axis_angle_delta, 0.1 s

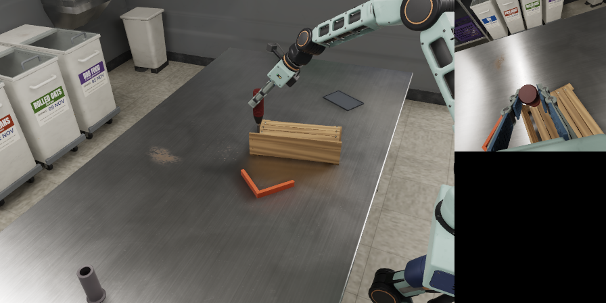R 687 -288 204, 62 1 -78, 1 -100 -1, 36. Base. Camera 194 787 859, 41 -69 -59, -88 -46 -6

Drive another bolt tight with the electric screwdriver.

position: 0.0 0.0 -0.6; rotation: 0.68 0.54 -0.49 0.1; gripper: 0.0
